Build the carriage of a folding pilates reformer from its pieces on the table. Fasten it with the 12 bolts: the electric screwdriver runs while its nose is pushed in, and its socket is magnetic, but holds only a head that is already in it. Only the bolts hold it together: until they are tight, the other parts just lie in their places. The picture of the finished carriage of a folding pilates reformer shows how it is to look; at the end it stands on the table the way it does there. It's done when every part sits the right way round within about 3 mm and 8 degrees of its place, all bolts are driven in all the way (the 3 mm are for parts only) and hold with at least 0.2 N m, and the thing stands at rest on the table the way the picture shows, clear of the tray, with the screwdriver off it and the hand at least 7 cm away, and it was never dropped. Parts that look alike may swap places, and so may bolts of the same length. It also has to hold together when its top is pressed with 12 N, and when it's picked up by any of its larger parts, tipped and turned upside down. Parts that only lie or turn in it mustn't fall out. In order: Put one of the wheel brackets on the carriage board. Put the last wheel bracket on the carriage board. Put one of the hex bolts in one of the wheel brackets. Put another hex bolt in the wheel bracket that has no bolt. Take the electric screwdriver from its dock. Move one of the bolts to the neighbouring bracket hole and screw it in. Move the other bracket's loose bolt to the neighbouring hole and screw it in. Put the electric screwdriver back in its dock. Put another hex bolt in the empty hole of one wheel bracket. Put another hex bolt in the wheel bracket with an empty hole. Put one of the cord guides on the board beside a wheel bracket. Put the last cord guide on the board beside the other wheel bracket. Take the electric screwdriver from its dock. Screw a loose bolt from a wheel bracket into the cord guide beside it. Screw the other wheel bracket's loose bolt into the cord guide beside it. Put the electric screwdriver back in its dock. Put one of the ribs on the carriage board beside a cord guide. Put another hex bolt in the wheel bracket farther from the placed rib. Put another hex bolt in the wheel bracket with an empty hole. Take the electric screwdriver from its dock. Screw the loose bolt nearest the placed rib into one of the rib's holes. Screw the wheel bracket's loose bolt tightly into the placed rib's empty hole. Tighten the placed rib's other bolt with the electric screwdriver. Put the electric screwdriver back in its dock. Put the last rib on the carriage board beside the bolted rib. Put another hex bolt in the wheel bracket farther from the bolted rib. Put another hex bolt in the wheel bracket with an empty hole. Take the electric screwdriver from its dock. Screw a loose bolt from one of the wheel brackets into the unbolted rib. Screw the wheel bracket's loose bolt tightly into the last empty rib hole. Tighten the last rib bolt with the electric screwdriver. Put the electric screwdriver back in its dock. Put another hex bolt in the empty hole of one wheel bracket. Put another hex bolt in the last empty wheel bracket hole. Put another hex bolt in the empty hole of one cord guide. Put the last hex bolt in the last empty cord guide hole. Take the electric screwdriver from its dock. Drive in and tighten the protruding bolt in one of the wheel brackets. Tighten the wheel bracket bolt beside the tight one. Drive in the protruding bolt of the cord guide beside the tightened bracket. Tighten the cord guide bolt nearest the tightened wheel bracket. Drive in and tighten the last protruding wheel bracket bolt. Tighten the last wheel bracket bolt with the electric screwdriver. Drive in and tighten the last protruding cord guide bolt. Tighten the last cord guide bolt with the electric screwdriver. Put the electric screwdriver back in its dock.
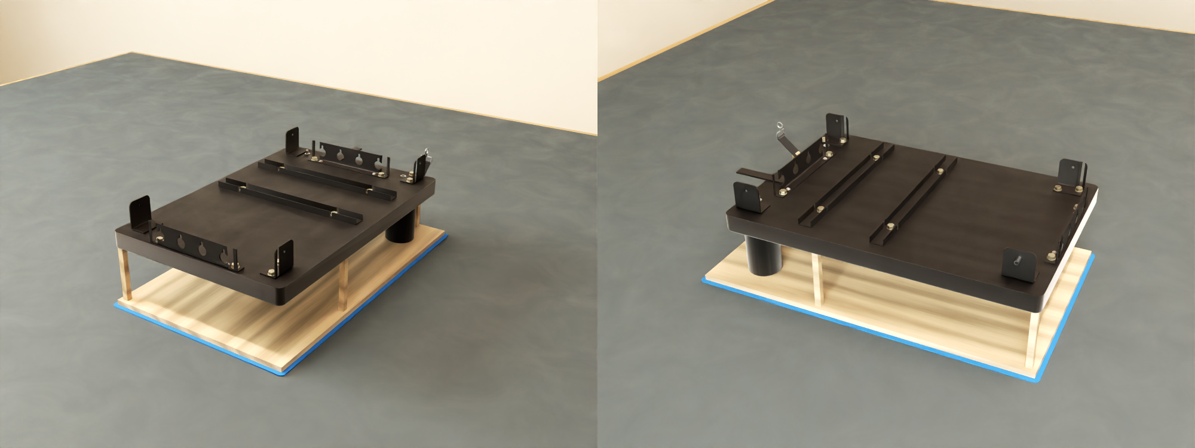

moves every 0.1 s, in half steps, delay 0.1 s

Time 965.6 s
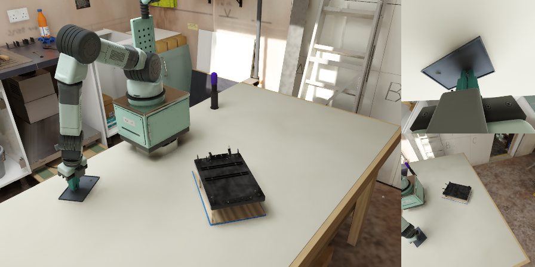C530 R374707515481597515439500421006e405571515

hold
R500502500500504500500
hold
R500500500
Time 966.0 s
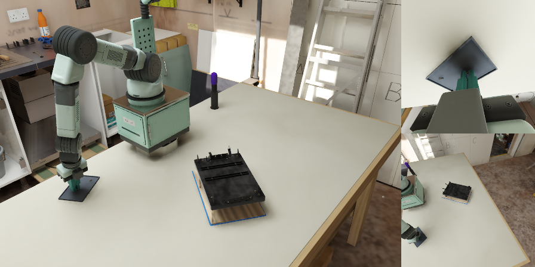C530 R374707515483597517433501426006e403572515

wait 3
R500502500
hold
R500504500
R500502500500500500514
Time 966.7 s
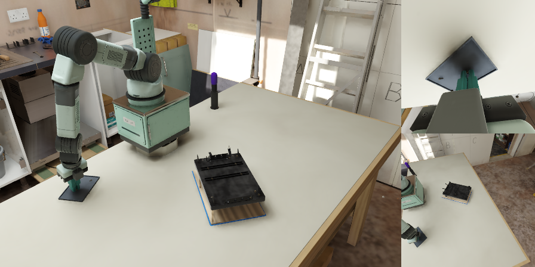C530 R374708515483597517433501426006e403572515

R500502500500500500506
hold
hold
hold
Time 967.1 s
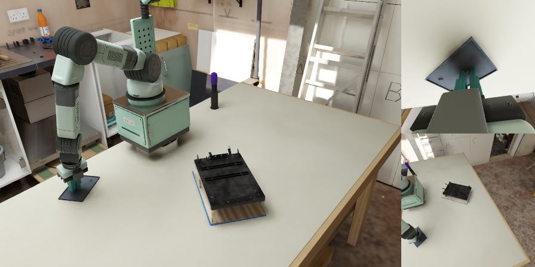C530 R374708515483597517433501426012e403572514

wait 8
R500496500504500505500
R500492500511500513500
R502490501521500524500
R502488501529500530500
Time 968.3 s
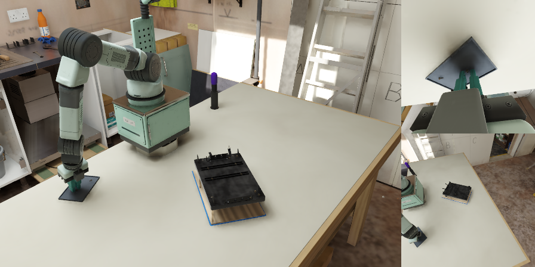C530 R374707515472592526433501426012e413574510

R502486497535500536500
R502486497538500542516
R502488497540500543500
R504488498540500543500
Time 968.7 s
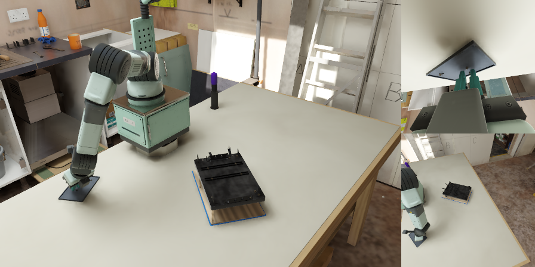C530 R375704514450574546433501426020e436587500

R504490498538500542500
R504494498536498541500
R503498499531500534500
R503498499525500526500
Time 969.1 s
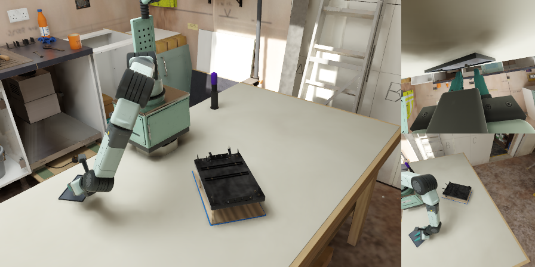C530 R375702514433541561433500426028e450606497

R501498498516500516500
hold
hold
hold
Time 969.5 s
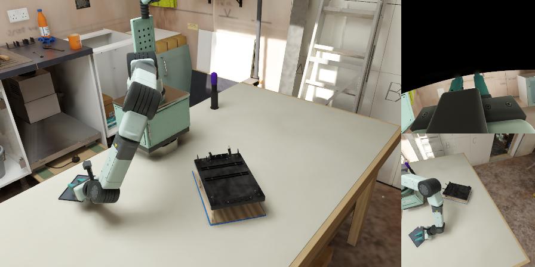C530 R376702514430534563433500426028e452611497

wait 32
R500502500499500502484
R502504501
R501508503
R499510502
